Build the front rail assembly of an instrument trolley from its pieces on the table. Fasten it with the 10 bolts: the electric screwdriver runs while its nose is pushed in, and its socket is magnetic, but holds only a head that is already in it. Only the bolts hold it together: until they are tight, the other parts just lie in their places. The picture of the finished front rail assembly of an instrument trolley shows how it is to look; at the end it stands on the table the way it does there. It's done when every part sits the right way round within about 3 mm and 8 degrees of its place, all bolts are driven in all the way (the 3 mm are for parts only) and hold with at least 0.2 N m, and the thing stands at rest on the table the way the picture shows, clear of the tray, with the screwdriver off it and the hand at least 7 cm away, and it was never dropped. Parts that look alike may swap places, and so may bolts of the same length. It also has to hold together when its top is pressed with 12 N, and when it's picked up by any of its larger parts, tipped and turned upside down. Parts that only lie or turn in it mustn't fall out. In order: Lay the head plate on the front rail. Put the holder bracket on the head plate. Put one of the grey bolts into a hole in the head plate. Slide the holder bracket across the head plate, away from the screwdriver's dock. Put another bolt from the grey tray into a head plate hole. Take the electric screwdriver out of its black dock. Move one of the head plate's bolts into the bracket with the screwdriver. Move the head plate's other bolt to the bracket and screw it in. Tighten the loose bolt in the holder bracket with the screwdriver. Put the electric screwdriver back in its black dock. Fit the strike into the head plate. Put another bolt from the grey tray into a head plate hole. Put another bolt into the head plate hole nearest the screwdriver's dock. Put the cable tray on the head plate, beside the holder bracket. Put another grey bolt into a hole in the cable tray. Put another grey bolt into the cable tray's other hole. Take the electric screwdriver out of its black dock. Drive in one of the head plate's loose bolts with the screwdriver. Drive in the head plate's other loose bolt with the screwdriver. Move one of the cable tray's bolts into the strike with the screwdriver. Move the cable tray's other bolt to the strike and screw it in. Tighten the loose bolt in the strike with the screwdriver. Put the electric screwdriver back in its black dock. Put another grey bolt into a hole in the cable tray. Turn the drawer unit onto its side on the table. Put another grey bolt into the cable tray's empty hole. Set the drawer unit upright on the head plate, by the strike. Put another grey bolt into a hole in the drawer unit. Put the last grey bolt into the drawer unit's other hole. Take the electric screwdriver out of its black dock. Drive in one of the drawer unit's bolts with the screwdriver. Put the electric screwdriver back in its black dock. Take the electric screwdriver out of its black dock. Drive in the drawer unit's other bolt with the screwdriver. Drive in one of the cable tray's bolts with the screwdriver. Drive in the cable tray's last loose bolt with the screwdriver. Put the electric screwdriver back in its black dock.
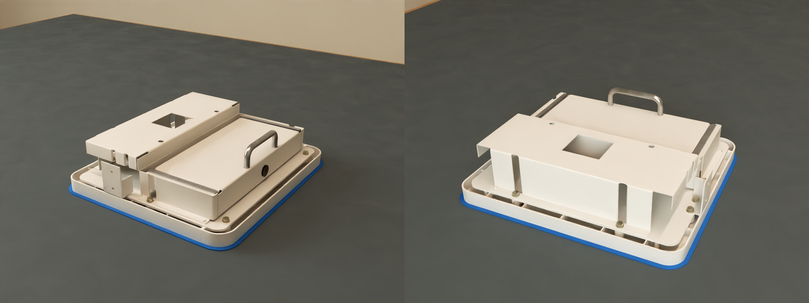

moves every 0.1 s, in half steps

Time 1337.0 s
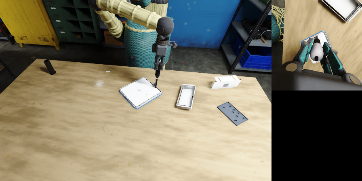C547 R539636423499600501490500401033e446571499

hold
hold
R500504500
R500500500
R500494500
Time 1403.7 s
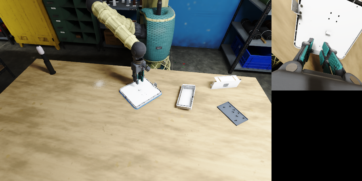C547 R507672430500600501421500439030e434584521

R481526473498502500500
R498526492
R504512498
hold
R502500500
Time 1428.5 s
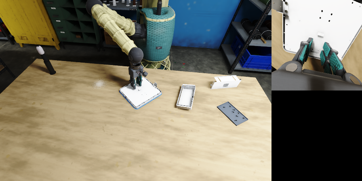C547 R504677426500600500419500441038e435586519

R533468488508492492493
R559468481513486487500
R579470478517482483500e536526448
R591476476517478479500
R591486472517478477495
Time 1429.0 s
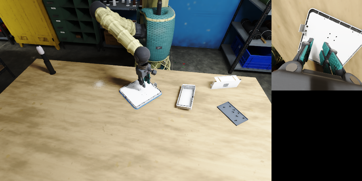C547 R521669421512598513430518431031e443591508

R589490472515480475500
R591492472511480472500e541546442
R591492472509478472500
R591492472507480470495
R599492475503482470500
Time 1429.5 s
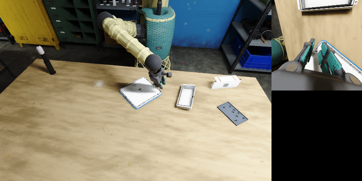C547 R546666413531591528451541423021e456602493

R601494475501482468500e542550454
R601494475498482468500
R601494473496484468496
R601494471494486468500
R597496471491488470500e546550464
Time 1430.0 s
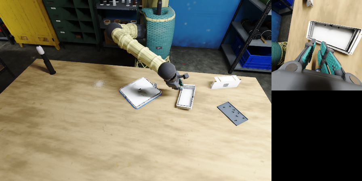C547 R573664406550580534478550416017e470614482

R595498470487488469497
R597496471486490467495
R599494471483492469500
R598498467481494471500
R596500464479494471500
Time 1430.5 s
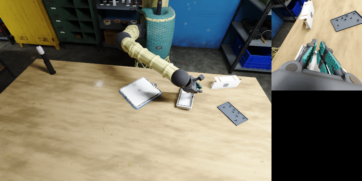C547 R600663398567567531500541409012e485625474

R594500464477496471500
R594506466475498473500e549550482
R596514468473498473503
R596522468473500473500
R592522468473502475496
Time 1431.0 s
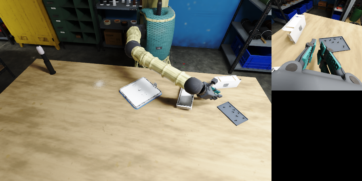C547 R625666389582554521512519403015e500638470

R581528472473502479500
R569538473475502483500
R547536482483504487500
R522532493
R506522498496502498500
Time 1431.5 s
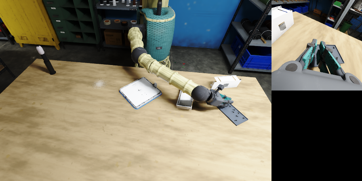C547 R641674384589545511512501401011e510649468

hold
hold
hold
R500500500
hold
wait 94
